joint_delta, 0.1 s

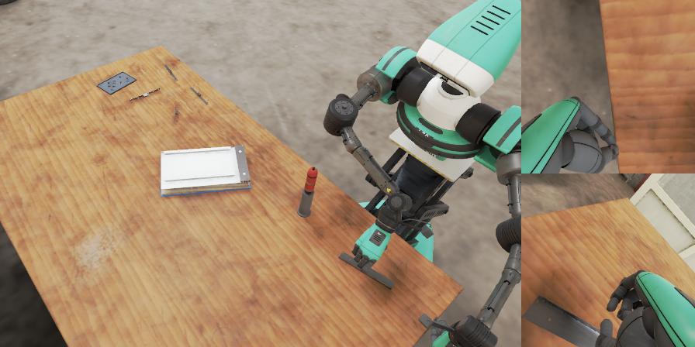R joints 96 0 -99 79 47 -71 79, 550 151 51, 4 -3 -100, 98 19 3, 3, tips 18 34 107, 18 61 107, 6 43 74, -10 40 66, -21 39 60. L joints 83 42 -63 40 80 -104 28, 539 387 48, -70 -44 -56, -47 -30 83, 0, tips 15 -41 124, 16 -53 125, 6 -44 70, -10 -41 62, -21 -40 57. Torso joints 181. Base. Camera 1242 368 1115, -47 -48 -74, -75 65 6

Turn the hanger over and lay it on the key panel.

R495500498498496505502501t500500500i500500500m500500500r500499500l500500500 Lt500499499i500502499m500500500r500500500l500500500 B500500500
